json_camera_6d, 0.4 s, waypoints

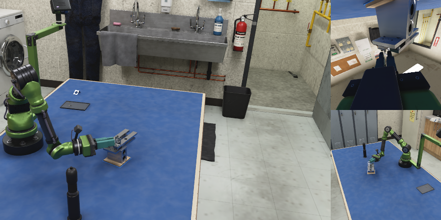R -225 132 1373, 92 -12 36, -38 -36 85, 10. Camera 832, 6 -90 -42
{"arm": {"position": [-0.225, 0.132, 1.373], "rotation": [-0.031, 0.925, 0.378, -0.379, -0.361, 0.852], "gripper": 0.010}}

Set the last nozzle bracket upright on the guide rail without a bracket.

{"arm": {"position": [-0.234, 0.083, 1.381], "rotation": [-0.040, 0.924, 0.379, -0.494, -0.348, 0.797], "gripper": 0.010}}
